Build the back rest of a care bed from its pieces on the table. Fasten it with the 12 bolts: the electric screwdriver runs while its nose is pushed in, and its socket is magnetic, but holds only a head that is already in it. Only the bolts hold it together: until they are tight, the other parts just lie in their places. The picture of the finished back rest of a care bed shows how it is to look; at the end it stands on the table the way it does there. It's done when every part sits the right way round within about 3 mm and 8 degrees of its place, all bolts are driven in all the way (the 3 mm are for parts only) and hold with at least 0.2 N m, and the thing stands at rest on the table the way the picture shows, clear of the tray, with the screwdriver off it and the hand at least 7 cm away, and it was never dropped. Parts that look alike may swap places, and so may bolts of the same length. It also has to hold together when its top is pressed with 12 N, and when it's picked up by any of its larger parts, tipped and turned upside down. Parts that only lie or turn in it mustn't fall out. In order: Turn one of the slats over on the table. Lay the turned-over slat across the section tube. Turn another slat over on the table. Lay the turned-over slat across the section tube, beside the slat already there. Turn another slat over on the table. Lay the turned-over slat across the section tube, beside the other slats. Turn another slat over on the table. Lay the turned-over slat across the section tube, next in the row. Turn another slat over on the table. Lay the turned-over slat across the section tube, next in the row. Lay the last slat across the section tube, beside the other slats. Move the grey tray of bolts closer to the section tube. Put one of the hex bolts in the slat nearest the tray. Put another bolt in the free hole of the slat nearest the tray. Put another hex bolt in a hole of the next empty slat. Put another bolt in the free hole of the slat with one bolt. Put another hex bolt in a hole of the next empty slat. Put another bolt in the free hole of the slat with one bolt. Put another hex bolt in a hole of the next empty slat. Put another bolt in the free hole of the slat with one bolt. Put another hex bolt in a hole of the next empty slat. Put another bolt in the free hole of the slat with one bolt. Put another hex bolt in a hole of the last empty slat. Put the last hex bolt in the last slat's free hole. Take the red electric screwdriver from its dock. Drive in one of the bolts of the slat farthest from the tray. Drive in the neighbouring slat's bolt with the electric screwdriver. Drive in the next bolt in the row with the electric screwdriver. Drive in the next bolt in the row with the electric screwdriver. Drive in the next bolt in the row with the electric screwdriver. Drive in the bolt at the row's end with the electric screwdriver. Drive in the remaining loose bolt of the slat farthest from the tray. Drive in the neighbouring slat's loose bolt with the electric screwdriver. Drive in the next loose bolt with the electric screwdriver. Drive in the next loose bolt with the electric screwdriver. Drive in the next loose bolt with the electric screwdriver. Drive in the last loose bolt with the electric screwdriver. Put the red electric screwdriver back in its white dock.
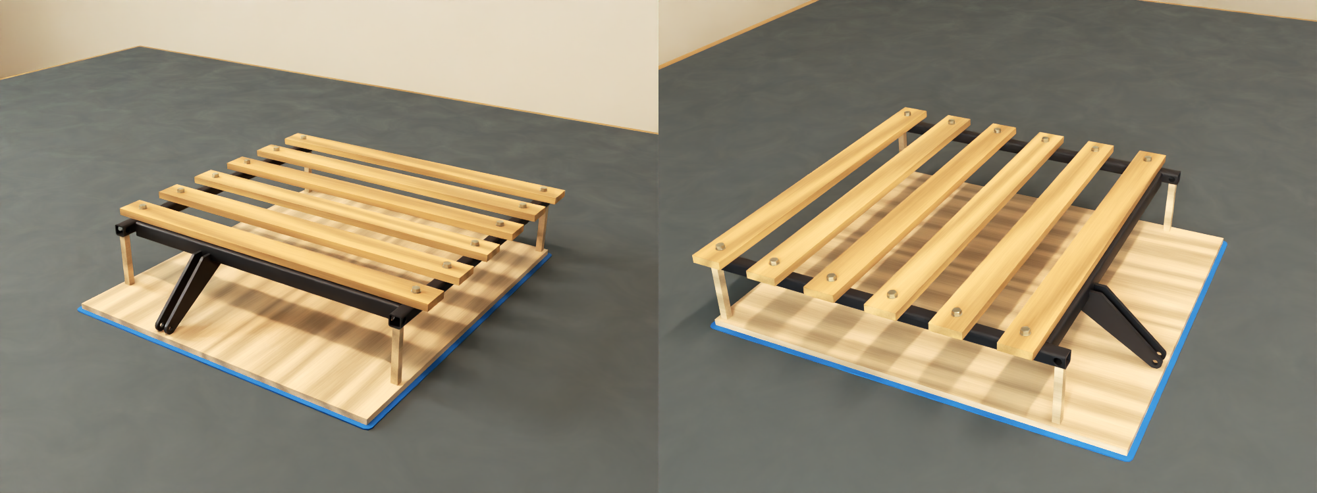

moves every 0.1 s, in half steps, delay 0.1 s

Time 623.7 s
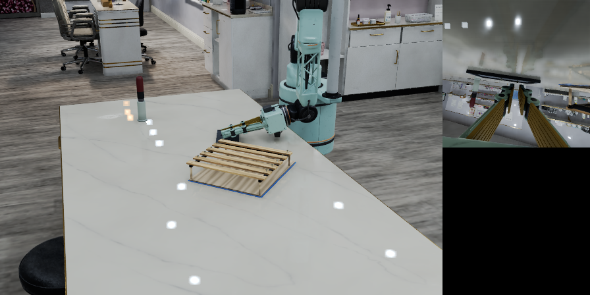C522 R503689753404526494506499400014e582550739

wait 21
R500502500500500500496
R502504499500502500500
R501506497
R501508497
R500508500
